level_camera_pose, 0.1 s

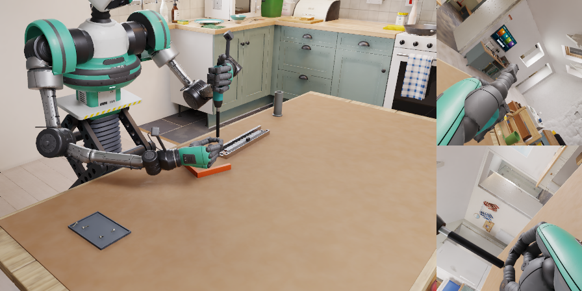R 9 506 1183, 69 -17 70, 71 -5 -71, 0, tips 17 40 107, 19 52 108, 7 45 63, -10 43 56, -22 42 51. L -45 286 1144, -78 -4 -62, -62 3 78, 0, tips 65 -96 79, 22 -46 81, 5 -44 82, -12 -37 78, -29 -51 78. Base. Camera 658, 0 41 91, 100 -1 0
R502626546569483570571495429000t500500500i500500500m500500500r500500500l500500500 L489571536422496438438503578000t500500500i500500500m500500500r500500500l500500500 B500500500

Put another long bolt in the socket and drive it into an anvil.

R502626546557483580581495442000t502514493i504482483 Li500499498m500500497r500499496l500500499
